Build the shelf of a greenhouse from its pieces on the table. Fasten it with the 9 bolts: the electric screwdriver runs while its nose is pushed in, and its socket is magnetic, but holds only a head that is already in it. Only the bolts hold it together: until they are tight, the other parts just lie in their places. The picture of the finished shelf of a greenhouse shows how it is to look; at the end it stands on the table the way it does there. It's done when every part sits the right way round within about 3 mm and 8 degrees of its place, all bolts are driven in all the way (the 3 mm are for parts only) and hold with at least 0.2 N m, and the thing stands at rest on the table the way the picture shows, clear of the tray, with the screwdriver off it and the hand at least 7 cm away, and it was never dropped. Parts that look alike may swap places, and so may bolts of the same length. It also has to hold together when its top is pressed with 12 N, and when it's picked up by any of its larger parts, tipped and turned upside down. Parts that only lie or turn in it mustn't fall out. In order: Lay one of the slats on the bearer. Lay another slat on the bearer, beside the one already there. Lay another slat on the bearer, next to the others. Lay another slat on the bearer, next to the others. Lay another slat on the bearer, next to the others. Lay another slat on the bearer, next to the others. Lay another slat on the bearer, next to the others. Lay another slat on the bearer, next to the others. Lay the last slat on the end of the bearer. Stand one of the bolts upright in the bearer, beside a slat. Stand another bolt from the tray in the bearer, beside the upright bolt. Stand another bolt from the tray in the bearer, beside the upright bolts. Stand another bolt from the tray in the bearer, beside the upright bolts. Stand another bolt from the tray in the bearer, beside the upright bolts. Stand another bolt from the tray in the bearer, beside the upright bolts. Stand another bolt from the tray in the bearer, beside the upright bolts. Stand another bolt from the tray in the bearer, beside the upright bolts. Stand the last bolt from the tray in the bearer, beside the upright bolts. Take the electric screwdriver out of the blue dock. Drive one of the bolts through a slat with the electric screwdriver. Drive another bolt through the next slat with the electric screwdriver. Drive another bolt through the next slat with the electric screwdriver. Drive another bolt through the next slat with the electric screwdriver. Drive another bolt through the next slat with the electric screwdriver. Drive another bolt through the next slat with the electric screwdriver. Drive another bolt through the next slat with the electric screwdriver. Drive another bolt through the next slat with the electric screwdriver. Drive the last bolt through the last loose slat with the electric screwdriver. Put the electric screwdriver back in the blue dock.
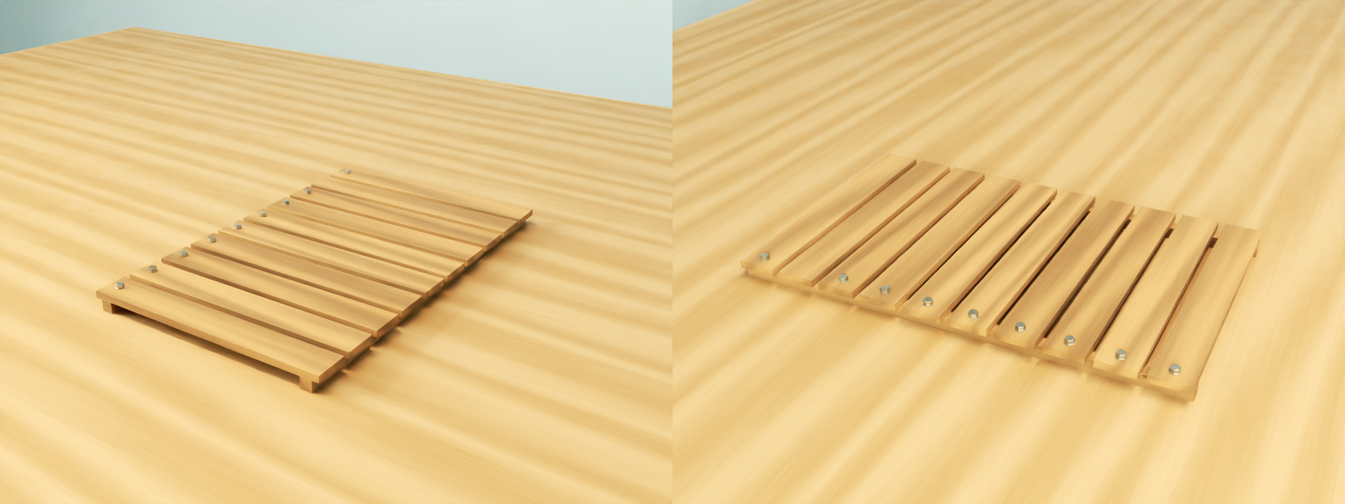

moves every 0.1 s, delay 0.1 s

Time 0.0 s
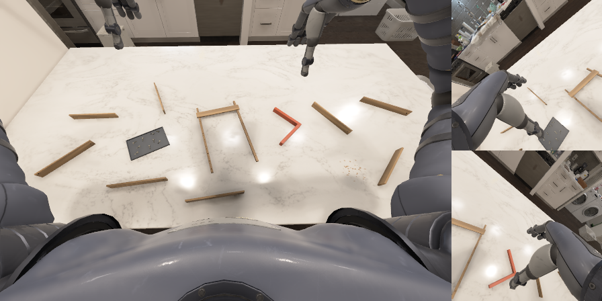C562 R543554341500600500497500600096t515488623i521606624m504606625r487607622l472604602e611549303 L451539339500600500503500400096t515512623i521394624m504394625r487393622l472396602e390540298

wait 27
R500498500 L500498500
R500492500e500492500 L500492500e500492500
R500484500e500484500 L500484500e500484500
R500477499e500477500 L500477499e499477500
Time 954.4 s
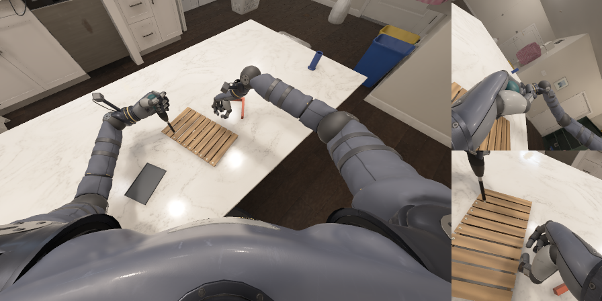C562 R494635362487592462428518568004t518533607i518561608m506544574r490541566l479539560e578587312 L450600349593480470470503405000t536435602i520463569m506464569r491469565l479470563e403617261

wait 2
L500499500i501492485
Ll499489484
Lt497493496
L501501500
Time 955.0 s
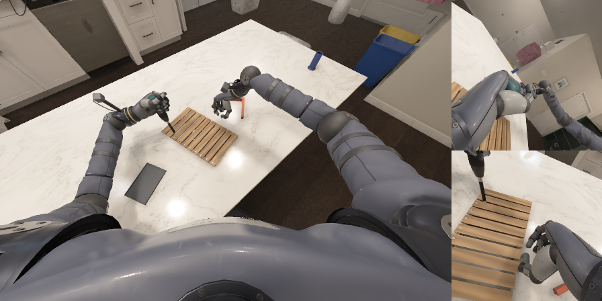C562 R494635362487592462428518568004t518533607i518561608m507544574r490541566l479539560e578587312 L450600349593480470470503405000t536435602i520463569m506464569r491469565l479471563e403617261

L501502500m499491486
L502503499
L503503498
L503505498
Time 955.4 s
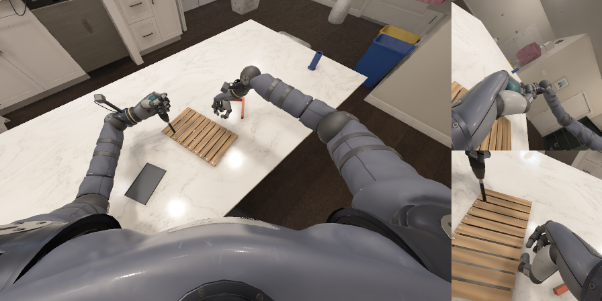C562 R494635362487592462428518568004t518533607i518561608m507544574r490541566l479539560e578587312 L450601349593480470470504405000t535435602i520463569m505464569r491469565l479471563e403617261

L503507498
L503508499499500500500m500491486
L502508500
L500507501498500498500
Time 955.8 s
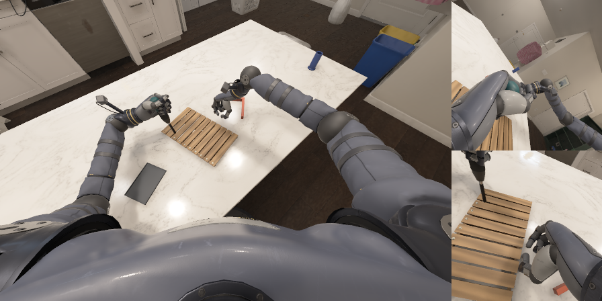C562 R494635362487592462428518568004t518533607i518561608m507544574r490541566l479539560e577587312 L451602348594482470470504405000t535435602i520463569m505464569r491469565l479471563e403618260

L498506502497500496500
L500506500499500498500t498494495
L506505497501500502500
L510505494503500505500
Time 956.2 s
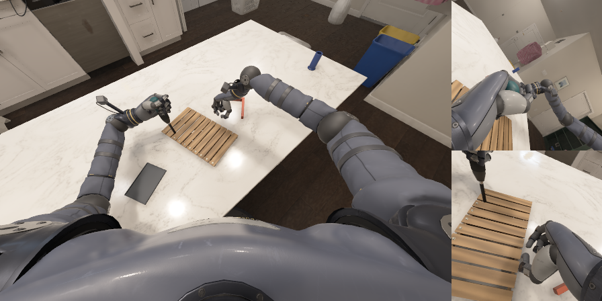C562 R494635362487592462428518568004t518533607i518561608m507544574r490541566l479539560e577587312 L451603349594482470470503405000t535434601i520463569m505464569r491469565l479471563e404618261

L512504493505500507500
L512502492506500507500
L510500493505500506500t499494497
L505496496503501504500
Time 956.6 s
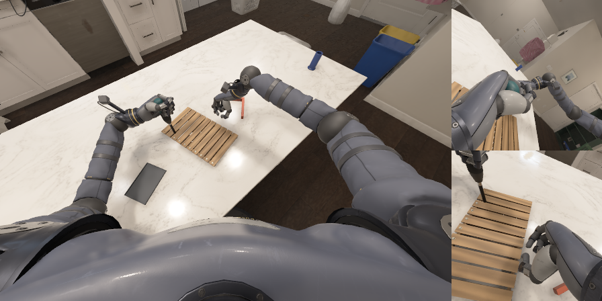C562 R494635362487592462428518568004t518533607i518561608m507544574r490541566l479539560e577587312 L456603345595496470470507405000t536434601i520463569m505464569r491469565l479471563e402618258

L501491498
L499489499501500500500
L499492499
L494492500
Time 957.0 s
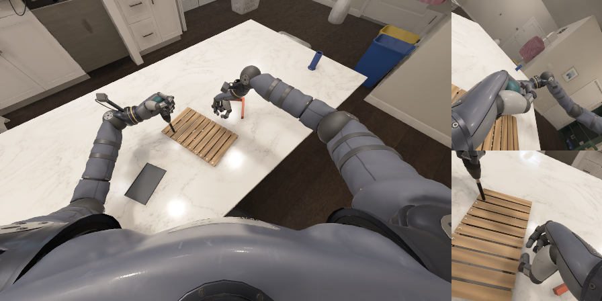C562 R494635362487592462428518568004t518533607i518561608m507544574r490541566l479539560e578587312 L456601344595497469469508405000t536435602i520463569m505464569r491469565l479471563e401617258

L486491502
L478493504
L474496504t498494497r498489489
L477498504
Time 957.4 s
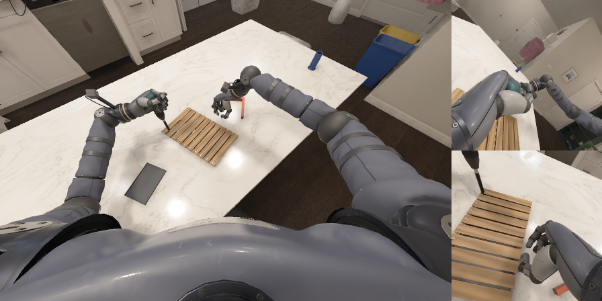C562 R494635362487592462428518568004t518533607i518561608m506544574r490541566l479539560e578587312 L448598345595497469470508405000t536435602i520463569m505464569r491469565l479471563e398615259

L484500503
L492501502
L498501501t498494496
hold
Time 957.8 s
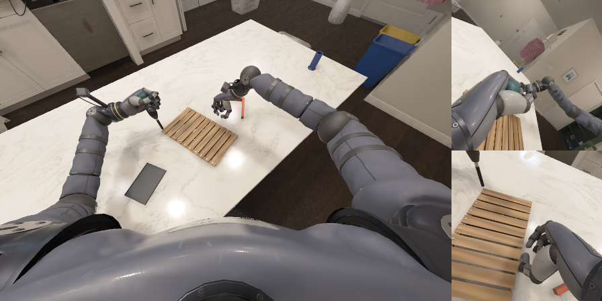C562 R494635362487592462428518568004t518533607i518561608m506544574r490541566l479539560e578587312 L444598347595497469469508405000t536435602i520463569m505464569r491469565l479471563e397613260

L501500499
Lr499489489
hold
hold
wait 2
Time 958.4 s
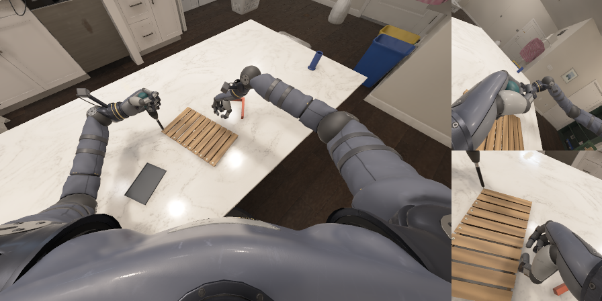C562 R494635362487592462428518568004t518533607i518561608m506544574r490541566l479539560e578587312 L444598346595497469469508405000t536435602i520463569m505464569r491469565l479471563e397614260

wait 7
Lm501491486
hold
hold
L500500500
L500502500
L500504500m500491486
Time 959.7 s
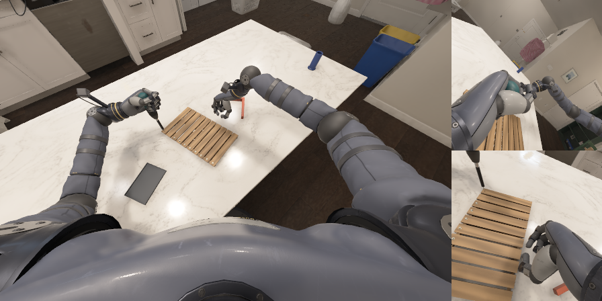C562 R494635362487592462428518568004t518533607i518561608m506544574r490541566l479539560e578587312 L444598347595497469469508405000t536435602i520463569m506464569r491469565l479471563e397614260

L501503500
Lr499489488
Lt497493496
hold
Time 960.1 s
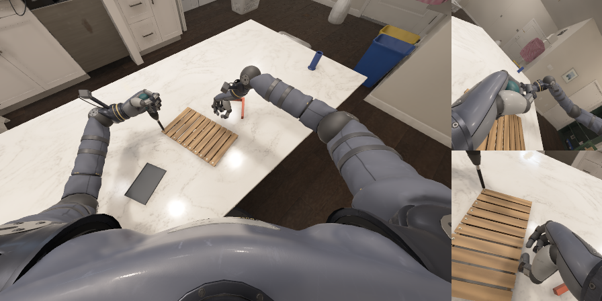C562 R494635362487592462428518568004t518533607i518561608m506544574r490541566l479539560e578587312 L444600347595497469469508405000t535435602i520463569m506464569r491469565l479471563e398614260

hold
L500501500m499491487r499489489
L500503500
L500504499
L500504499
L500503500t498494495
